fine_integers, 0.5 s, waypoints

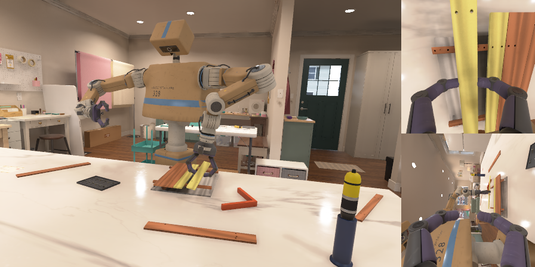R 344 -147 266, 0 100 0, 0 0 -100, 30, tips 0 -23 130, 0 23 130. L 271 359 51, 8 -12 -99, 38 -91 15, 26, tips 0 21 129, 0 -21 130. Base. Camera 1051 898 378, -81 -56 -16, -58 82 4
34358,-14730,26608,-15722,35,42,3023,0,-2345,13019,0,2339,13050,27080,35854,5089,29423,5974,820,2551,0,2127,12892,0,-2083,12970,0,0,0

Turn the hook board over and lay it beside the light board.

34338,-14692,26633,-15719,42,49,3045,0,-2341,13020,0,2363,13060,23982,31645,3736,27447,5792,1774,1098,0,954,12282,0,-150,11997,-3,9,1
